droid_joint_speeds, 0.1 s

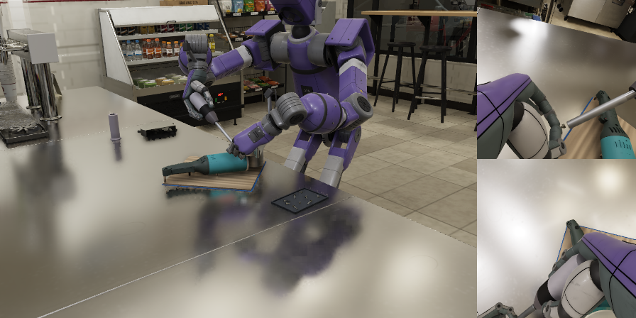R joints 99 21 -46 86 62 -98 128, 616 -17 245, 10 80 -59, 34 -59 -73, 29, tips 15 24 124, 23 68 126, 7 69 124, -10 44 56. L joints 82 29 -31 67 80 -75 22, 627 116 143, -33 -68 -66, -95 23 23, 0, tips 18 -40 106, 19 -52 108, 6 -45 63, -10 -43 56. Torso joints 377. Base. Camera 1572 925 572, -72 -61 -34, -64 77 -2

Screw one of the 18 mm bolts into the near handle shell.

[0.01, -0.01, 0.00, -0.03, -0.01, 0.01, -0.01, 0.85, 0.000, 0.000, 0.000, 0.000, 0.000, 0.000, 0.000, 0.000, 0.000, 0.000, 0.000, 0.000, 0.00, 0.00, 0.00, 0.00, 0.00, 0.00, 0.00, 1.00, 0.000, 0.000, 0.000, 0.000, 0.000, 0.000, 0.000, 0.000, 0.000, 0.000, 0.000, 0.000, 0.000, 0.000, 0.000, 0.00]
